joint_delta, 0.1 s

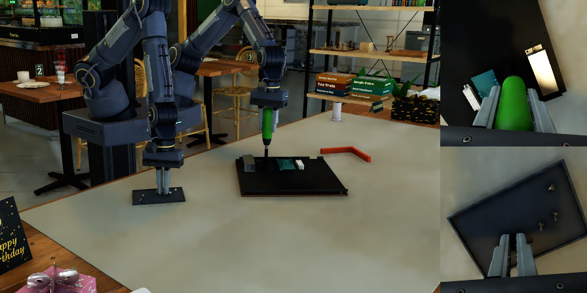R joints -19 56 -35 110 15 16 42, 435 -244 16, 4 -8 -100, -85 -52 0, 7. L joints -11 50 4 78 -26 59 -46, 554 99 158, -1 -1 -100, -96 -27 1, 31. Torso joints 531. Base. Camera 1395 -1073 546, -63 71 -30, 75 67 1

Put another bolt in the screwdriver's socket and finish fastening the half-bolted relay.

R501501501501500498500502 L502502500500500498499469 B500500500
